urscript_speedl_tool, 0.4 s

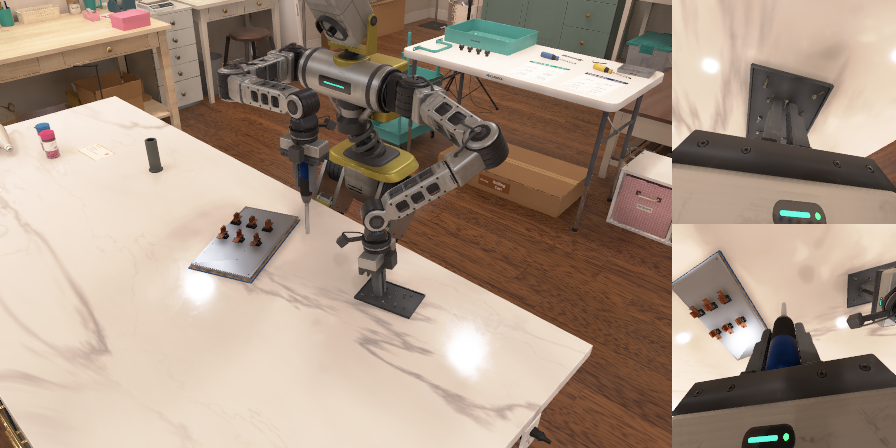R -76 693 1251, 0 100 0, 85 0 -53, 31. L 105 907 1104, 9 99 -5, 49 0 87, 8. Base. Camera 1683, 0 54 84, 100 0 0

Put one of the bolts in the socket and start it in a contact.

speedl(in_tool([0.000, 0.000, 0.000, 0.00, 0.00, 0.00]), a=5) # right
rq_move(255) # right
speedl(in_tool([0.000, -0.001, 0.002, -0.01, 0.00, 0.01]), a=5) # left
rq_move(226) # left
set_base([0.000, 0.000, 0.000])
